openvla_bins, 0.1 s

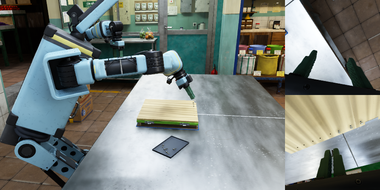R 274 8 1282, 51 86 9, 38 -32 87, 6. L -164 -241 1561, 2 94 34, -59 -26 77, 66. Base. Camera 563, -3 -94 -34

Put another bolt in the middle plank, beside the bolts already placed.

128 136 131 128 128 128 0 128 128 128 128 128 128 154 128 128 128
